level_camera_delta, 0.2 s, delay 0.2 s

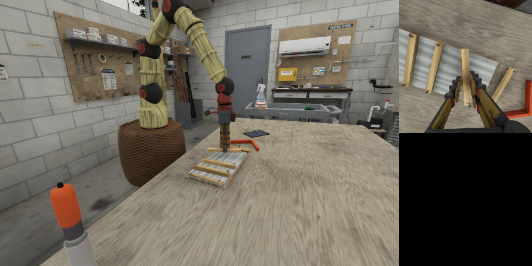R 109 320 798, 1 100 0, 15 0 99, 21. Base. Camera 1141, -1 29 96, 100 3 0

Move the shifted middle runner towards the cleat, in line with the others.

R495485479500535500494
